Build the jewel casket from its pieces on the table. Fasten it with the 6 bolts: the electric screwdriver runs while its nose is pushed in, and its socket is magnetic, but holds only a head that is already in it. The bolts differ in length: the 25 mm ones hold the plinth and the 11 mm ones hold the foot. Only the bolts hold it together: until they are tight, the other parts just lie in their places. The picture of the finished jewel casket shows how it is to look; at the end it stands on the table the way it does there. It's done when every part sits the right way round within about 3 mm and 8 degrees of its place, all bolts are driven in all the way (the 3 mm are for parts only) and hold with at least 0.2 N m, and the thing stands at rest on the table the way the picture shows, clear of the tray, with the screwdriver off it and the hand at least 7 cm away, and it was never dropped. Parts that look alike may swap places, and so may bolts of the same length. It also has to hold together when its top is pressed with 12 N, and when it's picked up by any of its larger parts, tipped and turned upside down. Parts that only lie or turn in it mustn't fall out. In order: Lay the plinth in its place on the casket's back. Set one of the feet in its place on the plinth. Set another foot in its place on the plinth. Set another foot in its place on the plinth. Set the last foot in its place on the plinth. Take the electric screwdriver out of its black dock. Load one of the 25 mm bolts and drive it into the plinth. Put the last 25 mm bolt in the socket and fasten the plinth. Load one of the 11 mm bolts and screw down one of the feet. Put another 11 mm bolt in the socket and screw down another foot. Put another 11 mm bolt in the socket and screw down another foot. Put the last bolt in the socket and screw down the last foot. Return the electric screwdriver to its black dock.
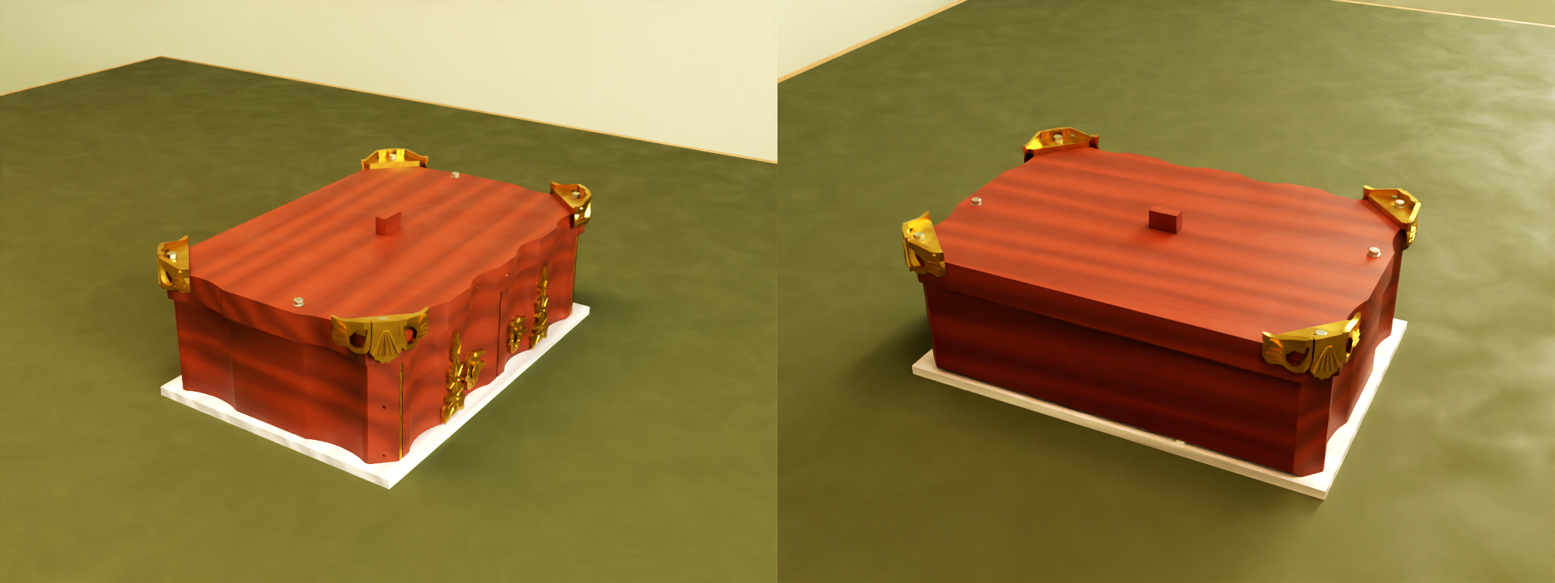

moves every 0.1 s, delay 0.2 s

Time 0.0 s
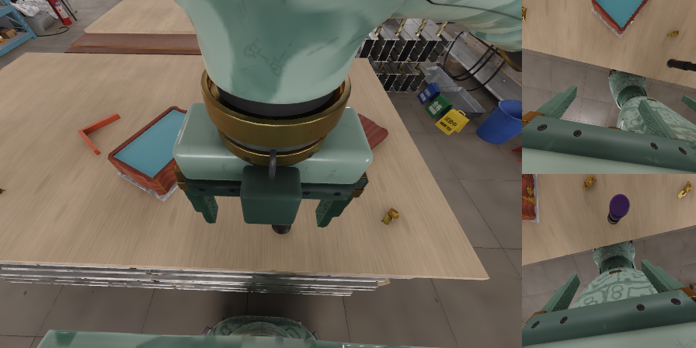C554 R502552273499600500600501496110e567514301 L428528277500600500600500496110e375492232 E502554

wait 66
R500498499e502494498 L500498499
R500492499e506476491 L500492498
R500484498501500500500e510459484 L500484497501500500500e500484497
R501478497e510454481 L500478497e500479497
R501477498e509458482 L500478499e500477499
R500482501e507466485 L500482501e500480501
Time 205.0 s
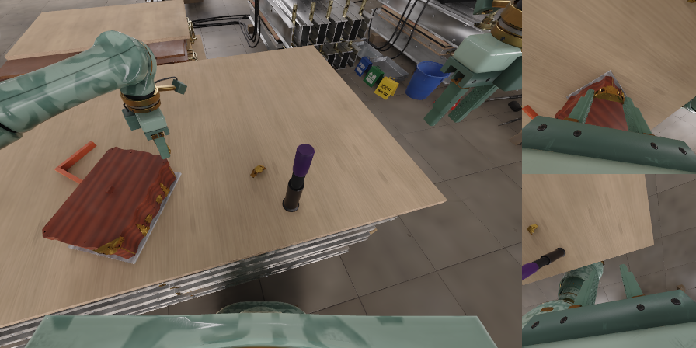C556 R581561320500600501599500517039e628521267 L435603337490599493553500415053e389551288 E500556

L498508498
L499502499
L499500499
L498501498
hold
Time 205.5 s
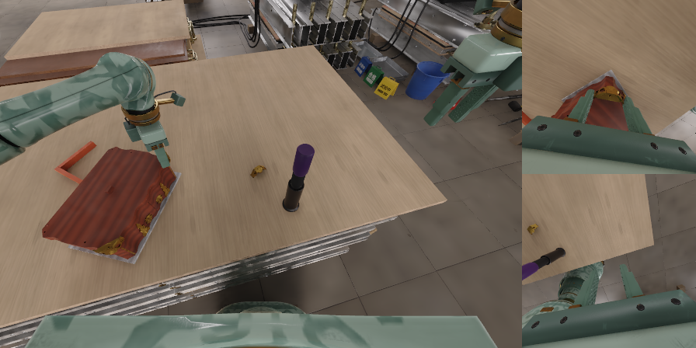C556 R581561320500600501599500517039e628521267 L433608336490599493553499415053e389553287 E500556

L498500499
L498500499
L498500498
L498500498
L497501498
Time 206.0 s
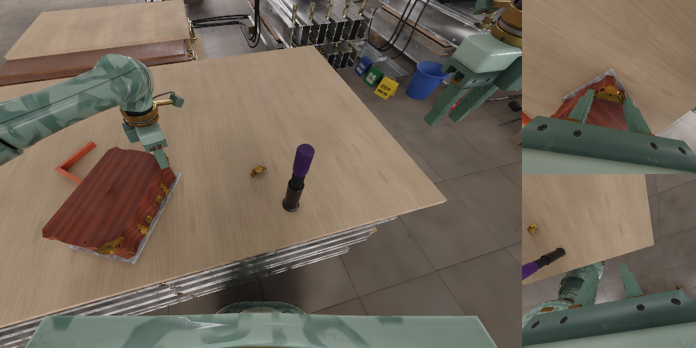C556 R581561320500600501599500517039e628521267 L432608335490599494553500415053e388553286 E500556

L497502499
hold
L498501499
L498501498
L498502497
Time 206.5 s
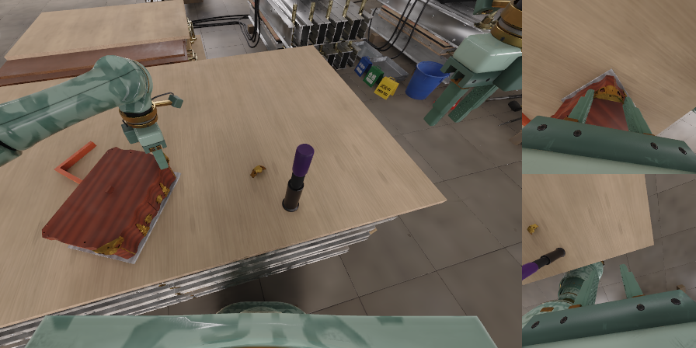C556 R581561320500600501599500517039e627521267 L432609335491599494553499415053e388553286 E500556

hold
L499502498
L499503499
hold
L499503500
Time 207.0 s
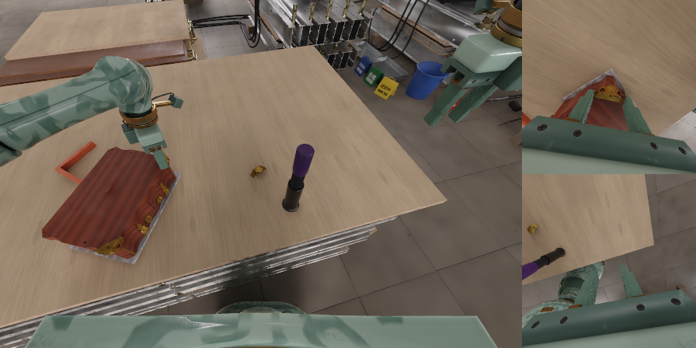C556 R581561320500600501599500517039e627521267 L432609336491599494553500415053e388554286 E500556

hold
L499503499500500500500
hold
hold
hold
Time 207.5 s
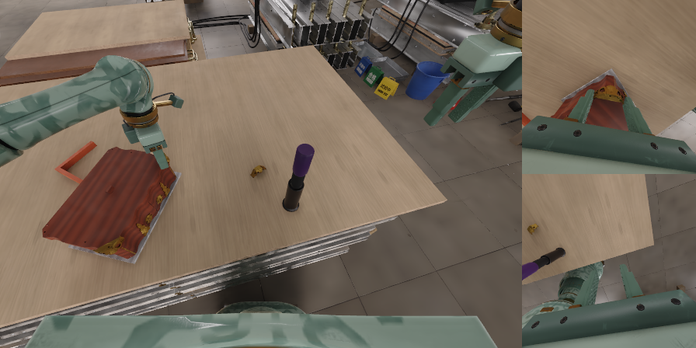C556 R581561320500600501599500517039e627521267 L432609336491599494553499415053e388554286 E500556

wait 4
L499502500
L499501500500500500514
L499501500500500500505
hold
hold
L501499499500500500506
L501498500
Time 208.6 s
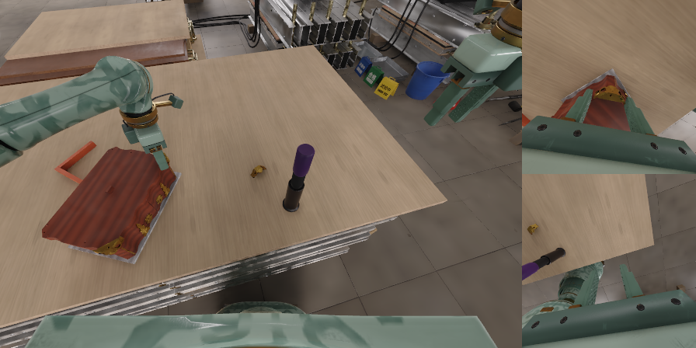C556 R581561320500600501599500517039e628521267 L432609335491599493553499415058e388554286 E500556

L501498501500500500504
L501498500
L500497499
L500492499
L500486500
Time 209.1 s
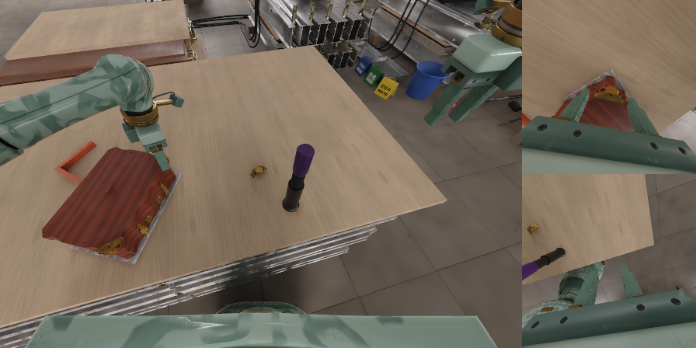C556 R581561320500600501599500517039e628521267 L432609336491599493553499415068e388553286 E500556

L499481499
L498478499
L499480499
L500485499
L500491499
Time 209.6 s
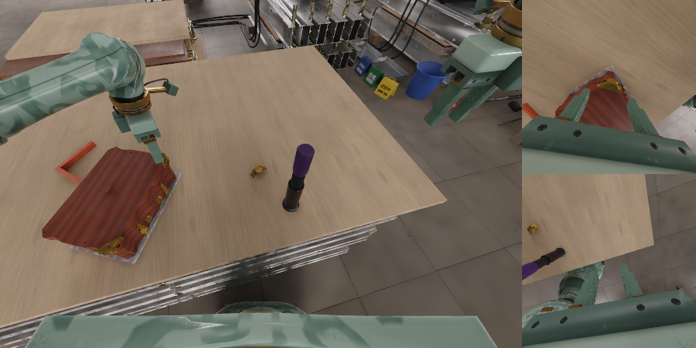C556 R581561320500600501599500517039e628521267 L432599336491599493553499415068e387547287 E500556

hold
hold
hold
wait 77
L507501500501500500503
L519503501501499500500
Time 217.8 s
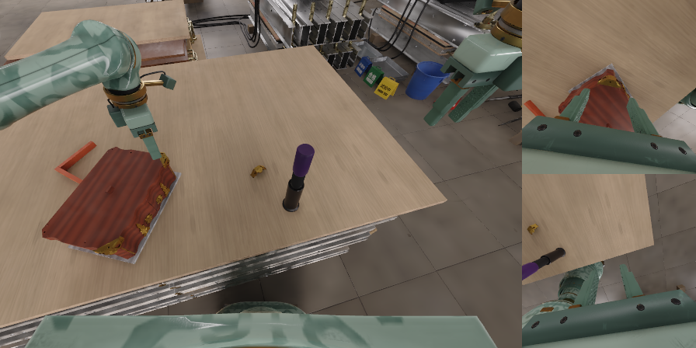C556 R581561320500600501599500517039e628521267 L432597335491599493553499415068e387546287 E500556

L532505502501498499491
L542507502501497499500e524508518
L547509503502497499496
L548511504502497498500
L547511504502497498495
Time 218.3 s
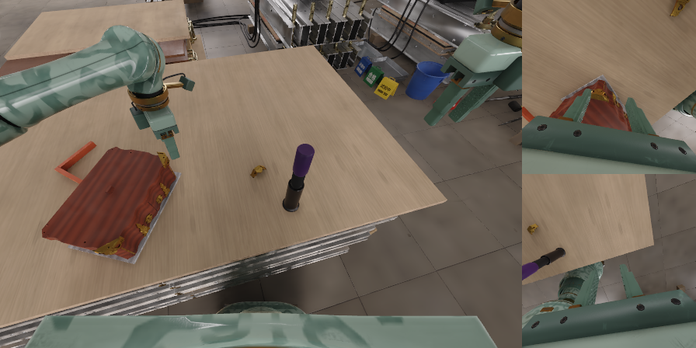C556 R581560320500600501599500517039e628521267 L448599336492600494556500417057e398549295 E500556

L547511504502497498500
L547511504502497498496
L546511503503497498500
L547510502503497498496
L548510501502497498500e539511506
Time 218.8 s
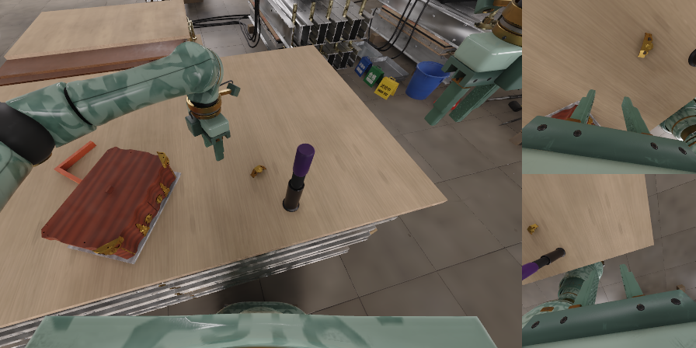C556 R581560320500600501599500517039e628520267 L474606339495600497560501420049e417552303 E500556

L545512501502497498500
L536514502502497498500
L523515502502498498500
L509515502
L501512502501500499503
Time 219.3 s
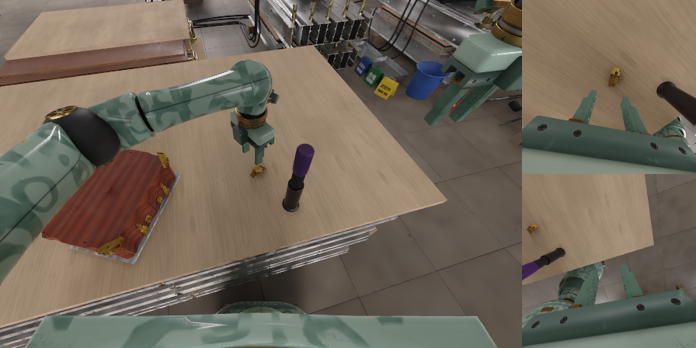C556 R581561320500600501599500517039e627521267 L496612340498600500565501424045e433557305 E500556

L499508501
L500505500500500500495
hold
L500501500
hold
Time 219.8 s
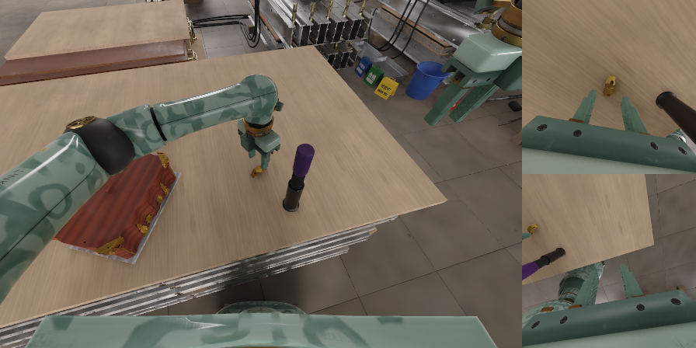C556 R581561320500600501599500517039e628521267 L498618340499600501565501424042e436561304 E500556

hold
hold
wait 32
L500501500
L501512499501501499500
L502522498501503499500
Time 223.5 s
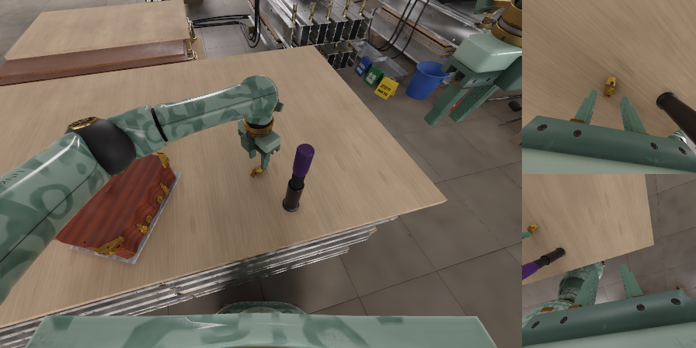C556 R581561320500600501599500517039e628521267 L498619341499600501565502424042e436561304 E500556

L501522499
L500516500
L499510500
L499505500
L499503499
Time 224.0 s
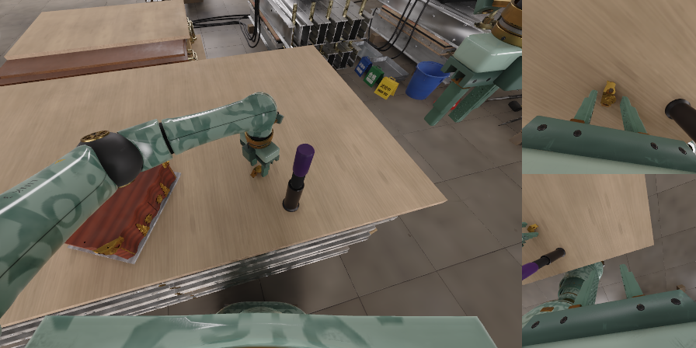C556 R581561320500600501599500517039e628521267 L499629340499600501563501422042e438566302 E500556

L500502499
L500501499
hold
L500499499500500500493
hold
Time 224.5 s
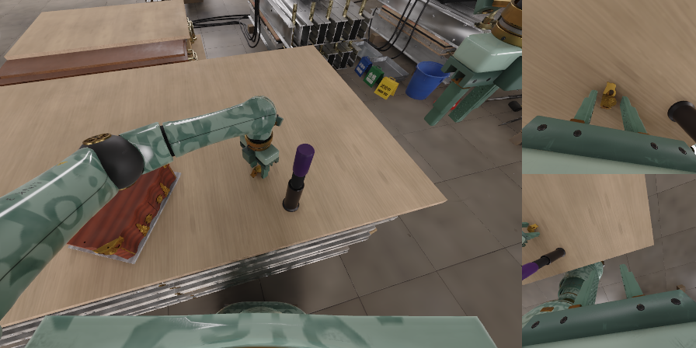C556 R581561320500600501599500517039e628521267 L499630340499600502563502422042e438567301 E500556

L500499500500500500493
hold
L500500500500500500493
hold
L499500499500500500493
